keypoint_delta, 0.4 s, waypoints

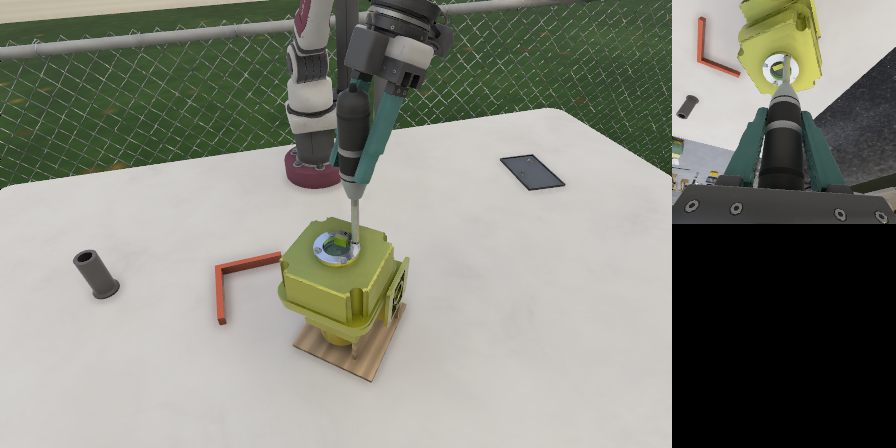R 9 231 371, -33 91 -25, 59 0 -80, 36. Camera 561, -2 65 76, 100 4 0

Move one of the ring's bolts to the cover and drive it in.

R499470500522500472479500530
